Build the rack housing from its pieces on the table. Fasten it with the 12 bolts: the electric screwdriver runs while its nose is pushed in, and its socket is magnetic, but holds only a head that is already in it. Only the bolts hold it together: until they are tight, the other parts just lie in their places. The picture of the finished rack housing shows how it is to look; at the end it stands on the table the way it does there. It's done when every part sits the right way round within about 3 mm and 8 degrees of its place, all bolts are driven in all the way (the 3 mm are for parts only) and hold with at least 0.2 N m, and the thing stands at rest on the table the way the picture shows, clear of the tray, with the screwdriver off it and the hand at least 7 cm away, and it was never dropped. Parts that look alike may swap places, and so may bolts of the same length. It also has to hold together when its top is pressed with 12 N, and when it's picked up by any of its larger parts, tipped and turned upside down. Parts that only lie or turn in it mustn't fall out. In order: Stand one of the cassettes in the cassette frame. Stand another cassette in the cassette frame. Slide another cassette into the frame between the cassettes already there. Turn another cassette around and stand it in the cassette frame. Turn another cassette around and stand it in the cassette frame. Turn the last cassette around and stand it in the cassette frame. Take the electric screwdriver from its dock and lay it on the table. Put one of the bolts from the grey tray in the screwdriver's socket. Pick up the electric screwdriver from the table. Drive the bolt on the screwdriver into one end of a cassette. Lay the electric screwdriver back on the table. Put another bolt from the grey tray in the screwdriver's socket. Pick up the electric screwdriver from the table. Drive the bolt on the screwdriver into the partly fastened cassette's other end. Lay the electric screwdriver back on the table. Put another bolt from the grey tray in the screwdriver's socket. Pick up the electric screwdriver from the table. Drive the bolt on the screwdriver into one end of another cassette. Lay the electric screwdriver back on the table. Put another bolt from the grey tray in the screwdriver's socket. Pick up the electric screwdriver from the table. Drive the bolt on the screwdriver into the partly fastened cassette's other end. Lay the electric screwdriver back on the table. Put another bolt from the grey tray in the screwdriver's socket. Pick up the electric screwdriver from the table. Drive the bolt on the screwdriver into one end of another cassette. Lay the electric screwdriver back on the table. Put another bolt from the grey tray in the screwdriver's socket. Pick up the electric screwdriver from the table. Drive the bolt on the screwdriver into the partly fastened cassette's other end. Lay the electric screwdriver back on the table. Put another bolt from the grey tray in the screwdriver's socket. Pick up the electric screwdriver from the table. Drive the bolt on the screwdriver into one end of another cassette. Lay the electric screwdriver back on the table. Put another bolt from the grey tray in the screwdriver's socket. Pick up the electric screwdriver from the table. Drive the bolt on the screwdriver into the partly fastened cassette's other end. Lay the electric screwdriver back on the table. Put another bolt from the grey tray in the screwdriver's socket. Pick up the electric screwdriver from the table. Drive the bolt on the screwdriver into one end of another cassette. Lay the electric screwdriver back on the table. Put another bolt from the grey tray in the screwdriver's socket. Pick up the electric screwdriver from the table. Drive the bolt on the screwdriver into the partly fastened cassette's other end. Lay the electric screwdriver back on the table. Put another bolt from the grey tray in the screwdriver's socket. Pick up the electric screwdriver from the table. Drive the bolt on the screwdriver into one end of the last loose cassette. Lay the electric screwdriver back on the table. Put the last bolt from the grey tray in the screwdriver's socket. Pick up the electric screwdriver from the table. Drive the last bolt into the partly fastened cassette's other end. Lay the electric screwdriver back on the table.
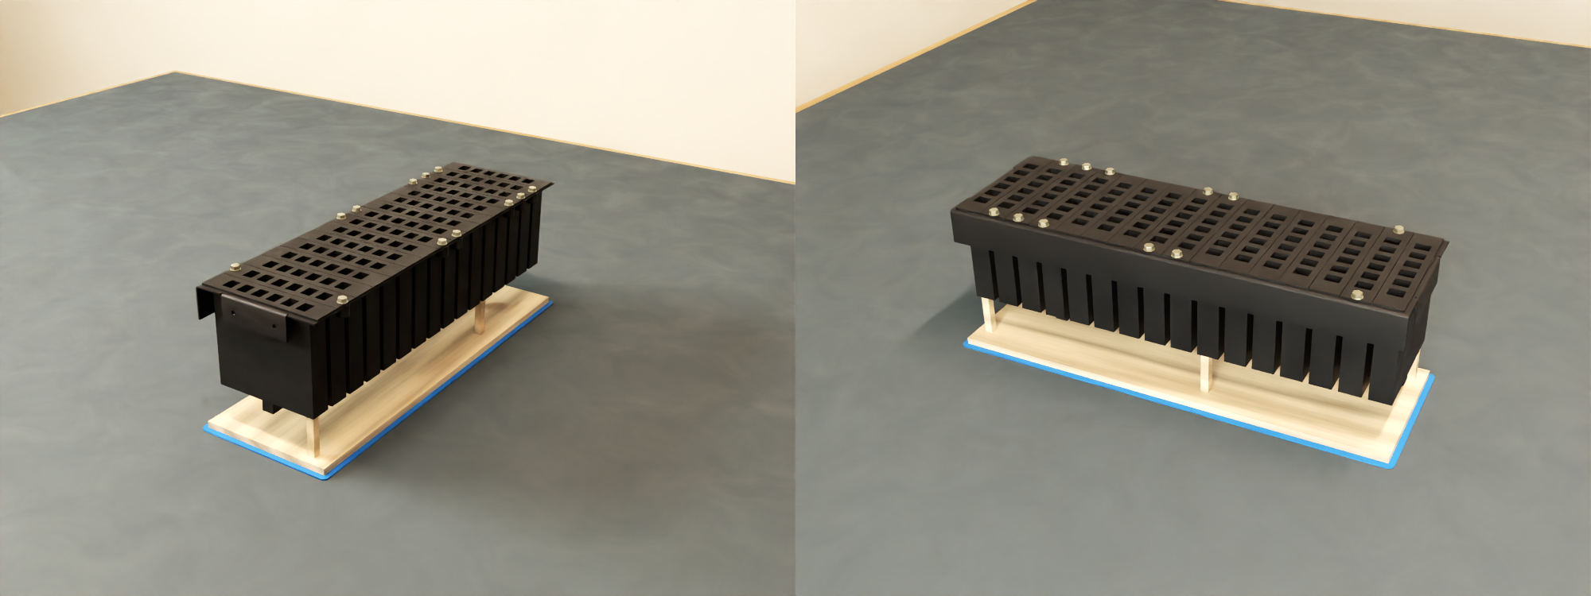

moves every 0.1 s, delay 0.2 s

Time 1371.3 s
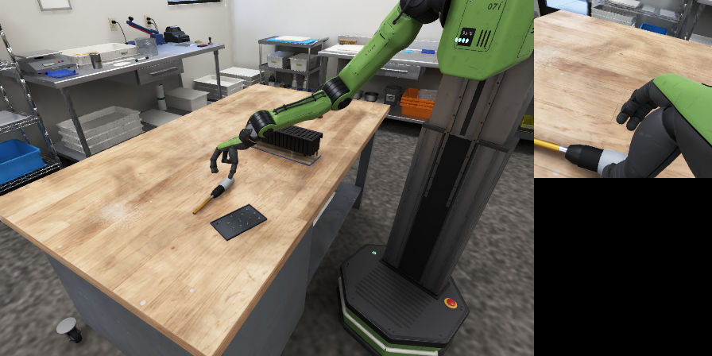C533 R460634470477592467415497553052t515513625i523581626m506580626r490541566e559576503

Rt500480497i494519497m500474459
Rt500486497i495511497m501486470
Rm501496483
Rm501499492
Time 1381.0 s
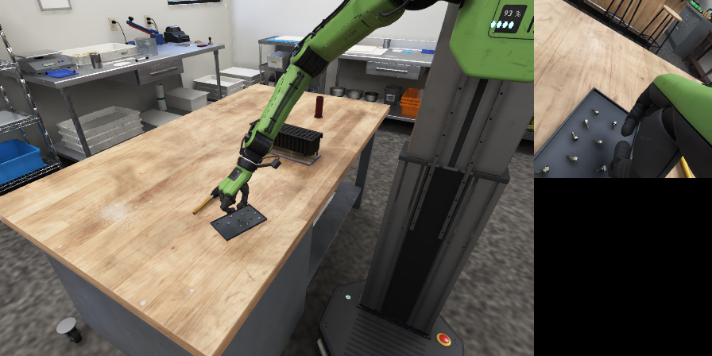C533 R474644429495600493426492433003t518533605i519558607m506544571r490541563e531541473

Rt500500501
hold
Rm500499501
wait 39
R501501499
R503502497500499501500
R505504495500498502500
R506506494500497502500
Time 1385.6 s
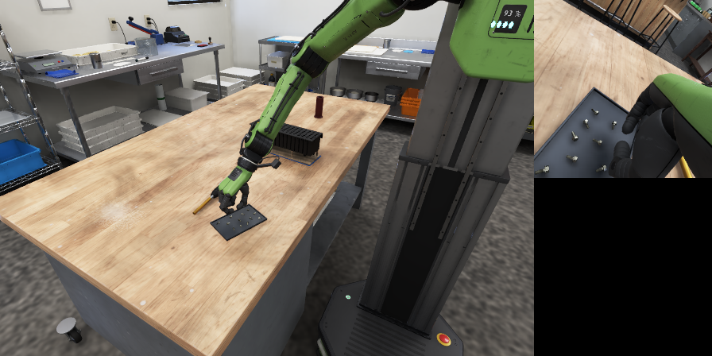C533 R474645428495600493426492433004t518533606i518560608m506543574r490540566e531541473

R507508494500498502500
R507510493
R506510494500501501500
R503509497500502500500
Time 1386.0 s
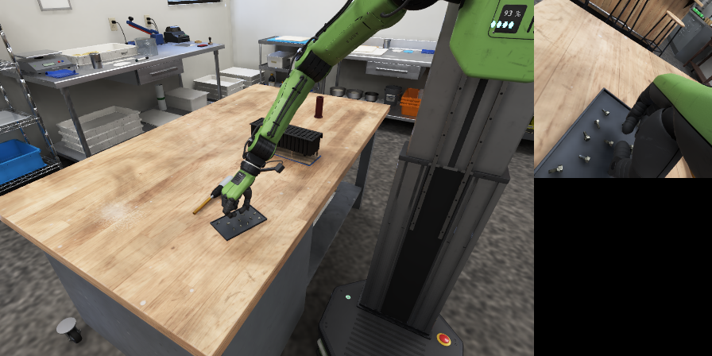C533 R476647426493600493429490430004t518533606i518560608m506543574r490540566e533545472

R501508499500503500500
R501506500
R500503500500501500500
hold
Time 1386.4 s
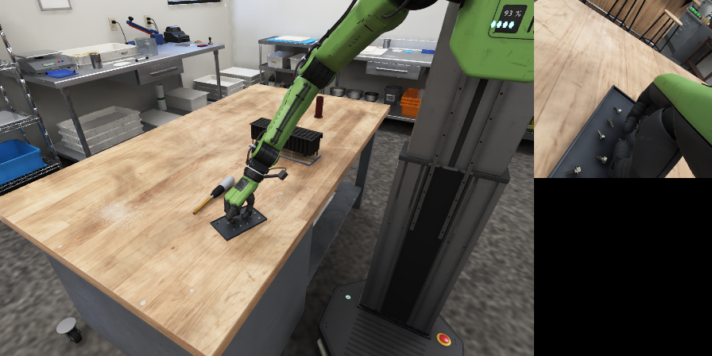C533 R478651425492599493427490432004t518533606i518560608m506543574r490540566e536549470

hold
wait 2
Rt500503501i501496500
Rt500504501
Ri501495500
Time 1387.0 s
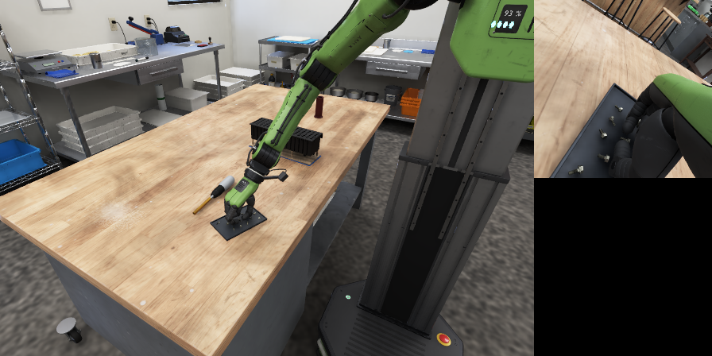C533 R478652425492599493426490433003t518534606i518560608m506543574r490540566e536550469

R500501500i500495500
Rt500501500i500495500
R500501500t500501500i500496500
Rt500502501
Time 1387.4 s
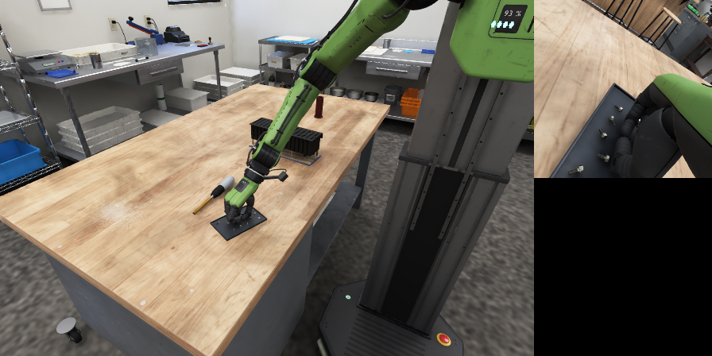C533 R478652425492599493426490433000t518538606i519555608m506543574r490540566e536550469

Rt500503501
Rt500499500
Rt500501498i501497498m500500499r500500499
Rt500502498i501496497m500500497r500500497
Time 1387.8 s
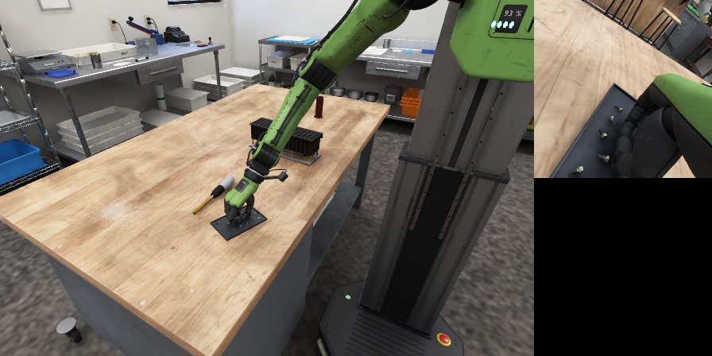C533 R478652425492599493426490433000t518539606i519552608m506543574r490540566e536550469

Ri501496498
Rt500503499m500500497r500500497
Rm500500497r500500497
R500499500m500500497
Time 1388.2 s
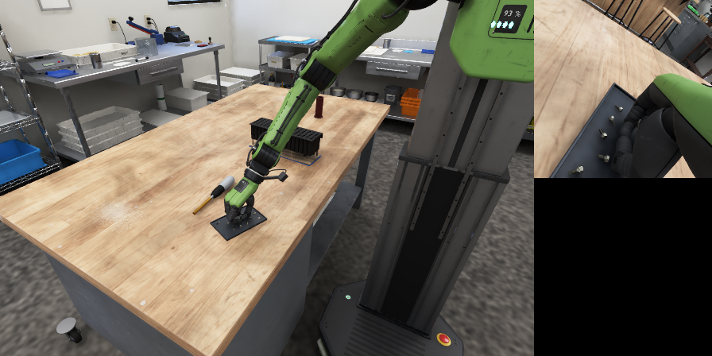C533 R478652425492599493426490433000t518539605i520552607m506543572r490541564e536550469

R500496500500499500500m500500497r500500497
R500493501500497500500m500500497
R499491501500496500500m500500497r500501498
R498491502500497500500m500501498r500501498
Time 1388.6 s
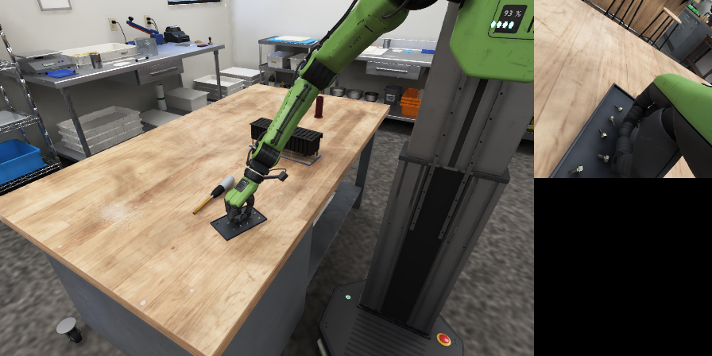C533 R478651425492599493427490433000t518538606i520551608m506543568r490541560e536549470

R498491502500497500500
R496491503500497500500m500501499r500501499
R495492504500498500500
R495494505500499500500
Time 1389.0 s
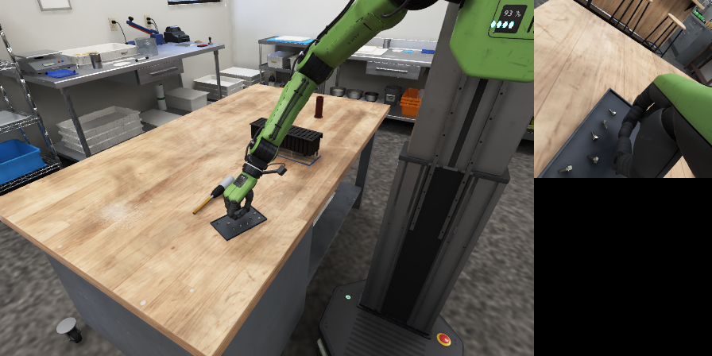C533 R477648426492599493430490429000t518538606i520551608m506544565r490542558e534545472

R496495504500499500500
R497497503500499500500
R498498502
Rt501504498
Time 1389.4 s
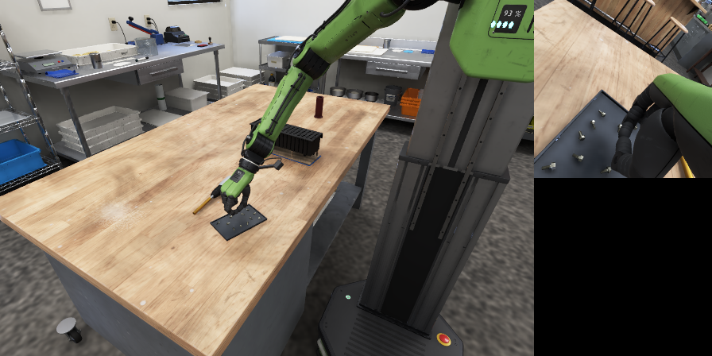C533 R475645427493599493432490427000t518538606i520551608m506545564r490542557e531542473

hold
hold
hold
hold
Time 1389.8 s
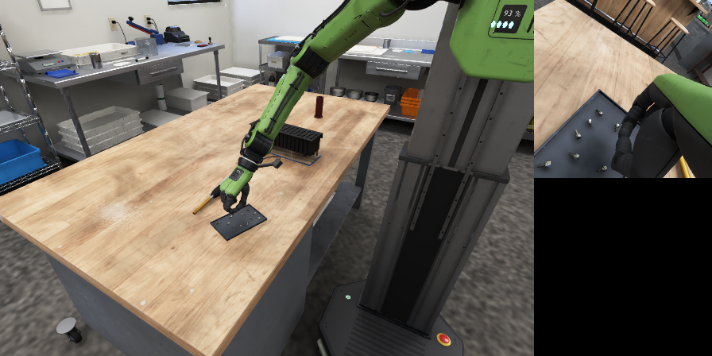C533 R474644428493599493432490427000t518539606i520551608m506545564r490542557e531542473

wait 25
R500499501
R499497506501503498500
R498495511501508495500
R497492514502512493500
R496491517502514492500
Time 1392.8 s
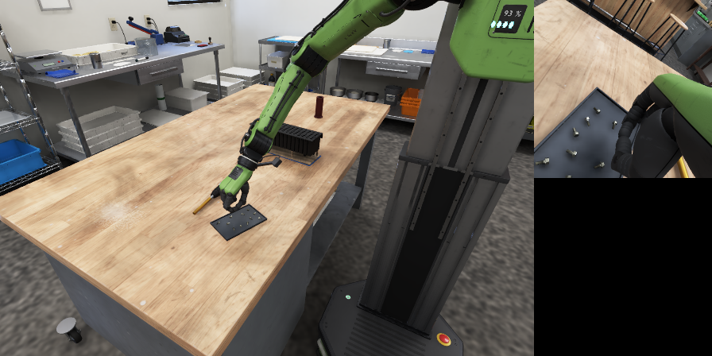C533 R474644430495600494430492429000t518539606i520551608m506545564r490542557e530541474

R497490517502515493500
R497490516502515493500t502504499
R497490513502514495500
R498492511502511496500
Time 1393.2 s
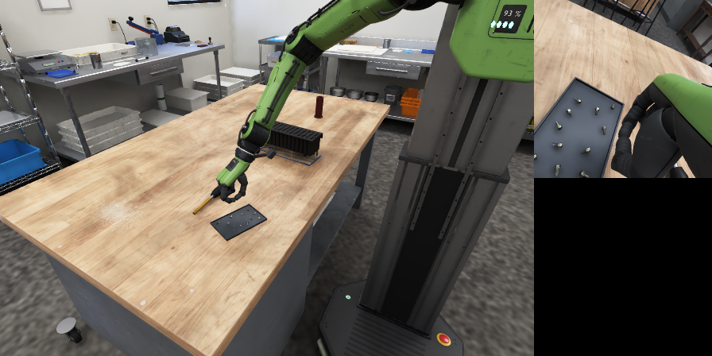C533 R473640437505600497416502446000t518539606i520551608m506545564r490542557e526533476

R499494508502508497500
R499496505501505498500
R499498502t500503498
hold
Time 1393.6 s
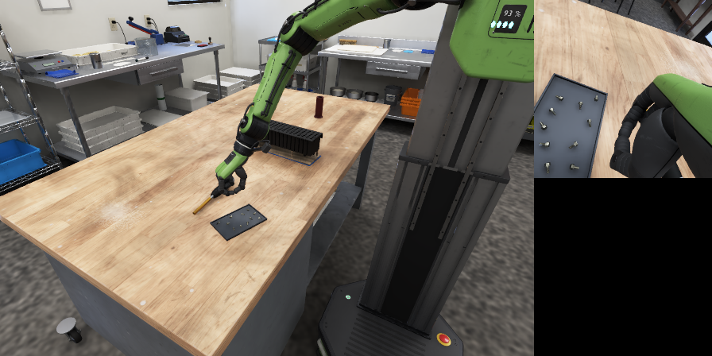C533 R472637441510599498409508459000t519539606i520551608m506545564r490542557e522527477

R500500500500500500500
hold
hold
B503500500
B513500499
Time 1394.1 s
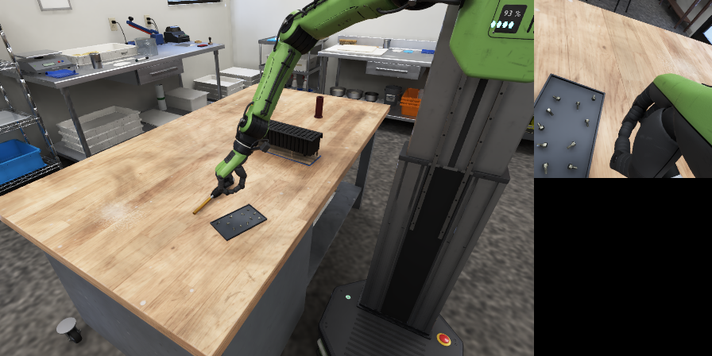C533 R472636442510599498409508460000t519539606i520551608m506545564r490542557e522526477

R500500500 B528500497
R499501500501501500500 B541500495
R499501499501501499500 B551500494
R500500500 B558500493
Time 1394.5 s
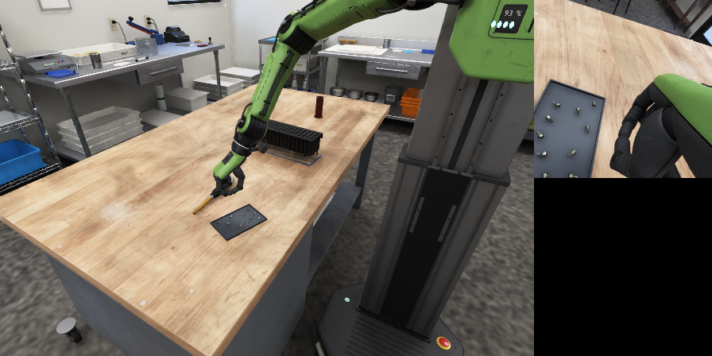C533 R470636438510599497409508460000t519539606i520551608m506545564r490542557e519526473

R500500502 B561499493
R500500502t500504498 B559499492
B554500494
R500500499 B546500496
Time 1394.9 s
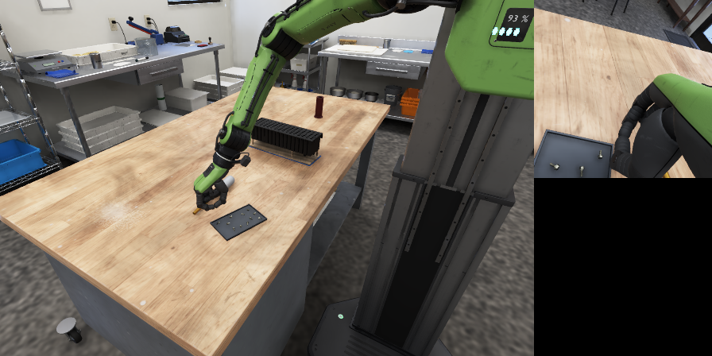C533 R458637420511599497407509463000t519539606i520551608m506545564r490542557e508526454

R501499498 B534500496
B520500497
R501499501
R501499500499499501500
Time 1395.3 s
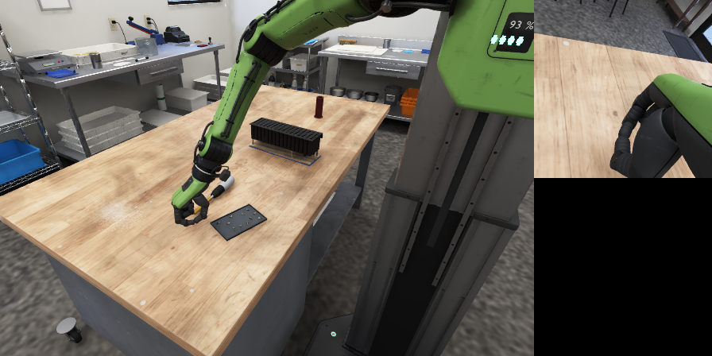C533 R448637405511599498407509465000t519539606i520551608m506545564r490542557e499526439

R501499499
R500500498
R499500497
hold
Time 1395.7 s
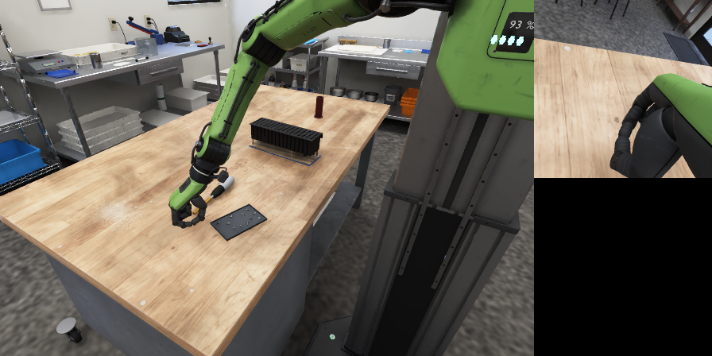C533 R447636404510599497407508464000t519539606i520551608m506545564r490542557e498526437

hold
hold
hold
R500500500i500497498
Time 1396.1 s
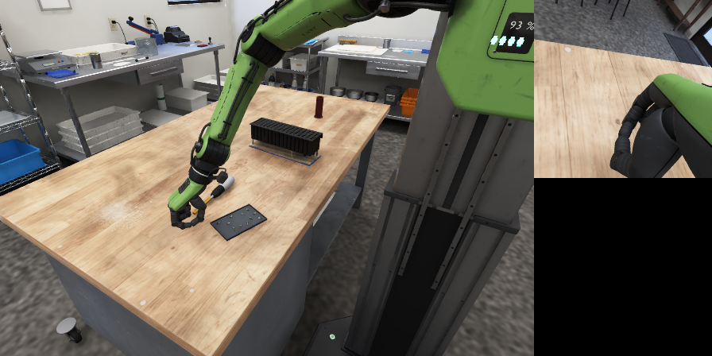C533 R447636403510599497407508464000t519539606i520551608m506545564r490542557e498526437

hold
hold
hold
hold
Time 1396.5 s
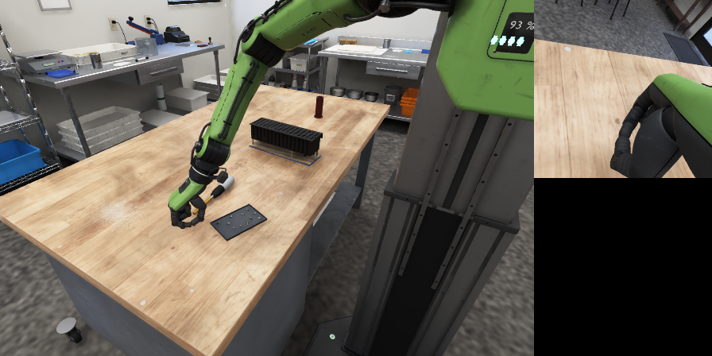C533 R447636403510599497407509464000t519539606i519551608m506545564r490542557e498526437

hold
hold
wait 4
R499501504500504500500
R497503509500508500500
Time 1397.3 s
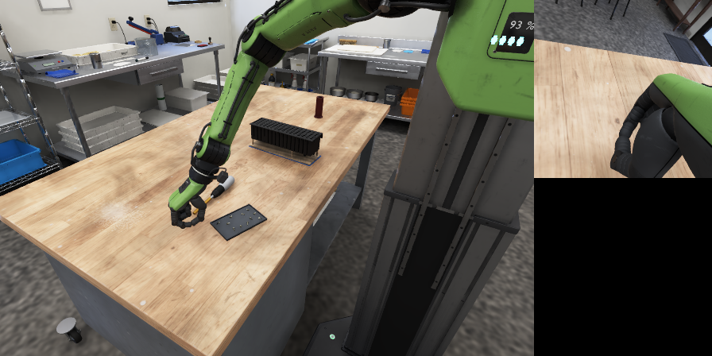C533 R447636403510599497407508464000t519539606i519551608m506544564r490542557e498526437

R495505514500512500500
R493505518501516501500
R493505520501518501500
R493505521500518501500
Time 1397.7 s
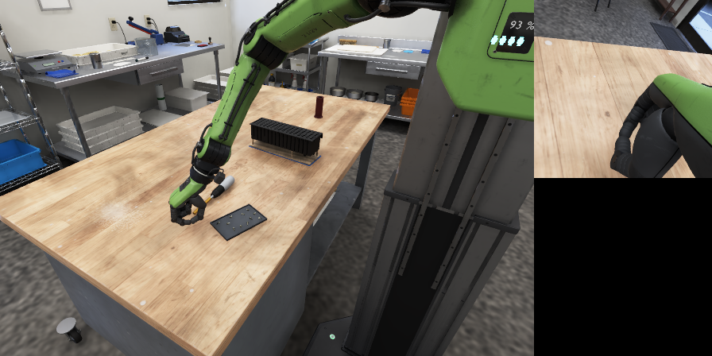C533 R445638408510599495403508477000t519539606i519551608m506544564r490542557e499527437

R494506520500517502500
R496506520500517502500
R498506519500518502500t500504497
R498506520500518502500
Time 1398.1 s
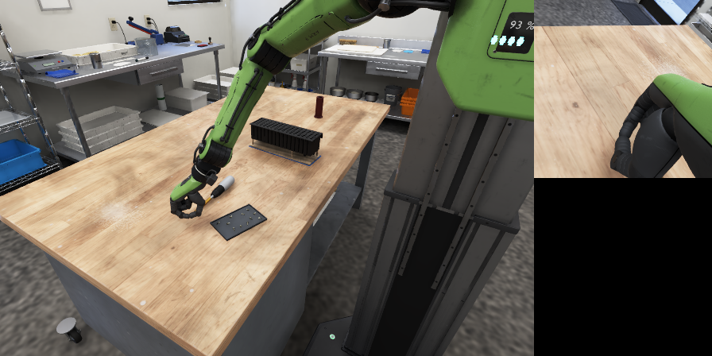C533 R442640417506600494400507503000t519539606i519551608m506544564r490542557e501530437

R499506520500517502500
R499505520500517503500
R500504520500518503500
R501504520500517503500
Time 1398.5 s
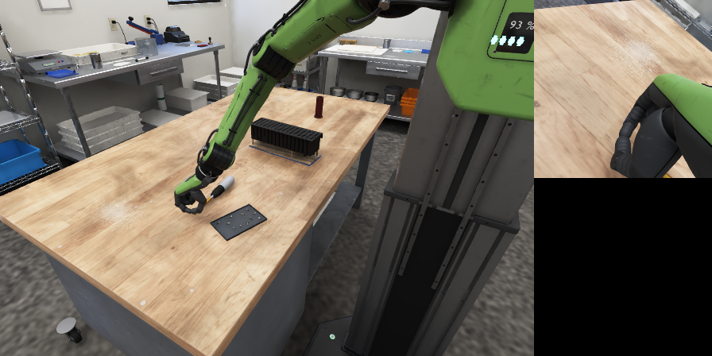C533 R442643425502600492405504529000t519539606i519551608m506544564r490542557e504533437

R502504517500515503500
R503504515500513503500
R503503511501510502500
R502502508501506501500
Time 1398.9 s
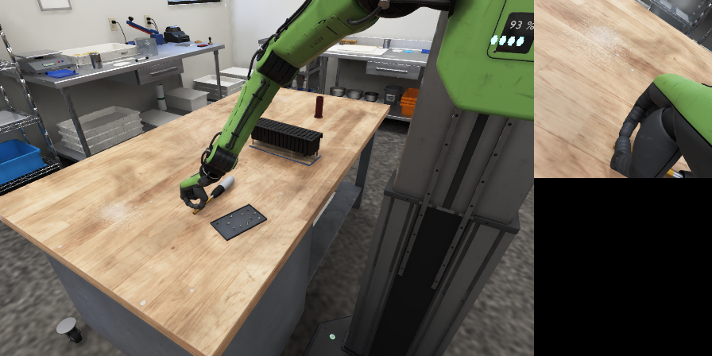C533 R442645434495600492414500552000t519539606i519551608m506544564r490542557e506536436

R500500504500503501500
R500500501
Rt499504498
hold
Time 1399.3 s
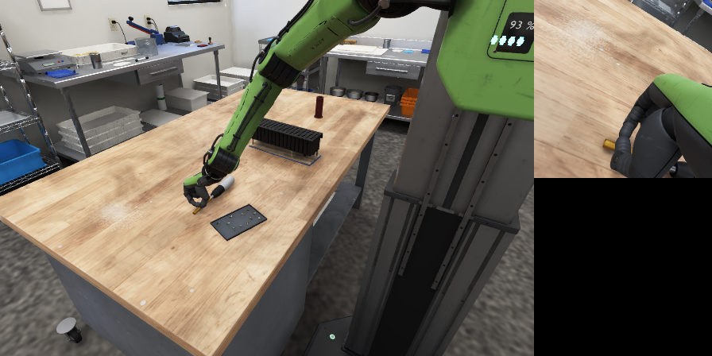C533 R442645437493599493419498559000t519539606i519551608m506544564r490542557e507538436

hold
hold
hold
hold
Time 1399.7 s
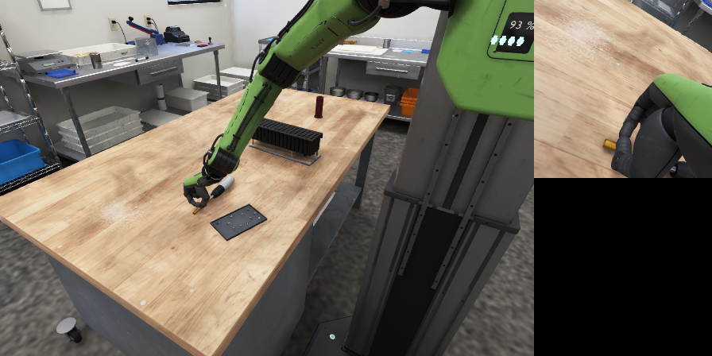C533 R443646437493599493419498559000t518539606i519552608m506544564r490542557e507538436

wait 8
R498501498499501501500
R496502495498502501500
R495502492497502502500
R495503492497502502500t501504498
R495505492
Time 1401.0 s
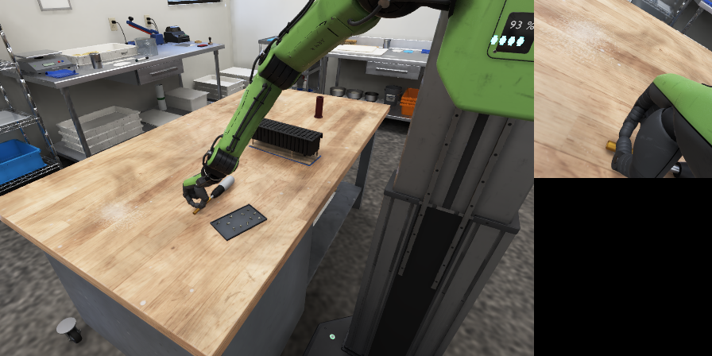C533 R442646435492599492420499560000t518539606i519552608m506544564r490542557e507539435

R495507492499500501500
R496507493
R497507495
R498507497500501500500
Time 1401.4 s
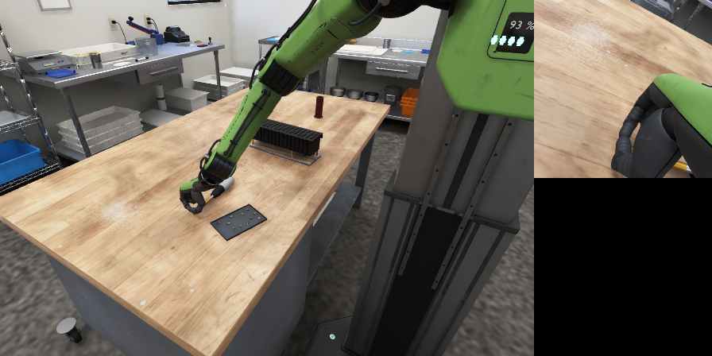C533 R439648432490599489421499561000t518539606i519552608m506544564r490542557e507542432

R499507499
R500504501
R501502502
R501501503
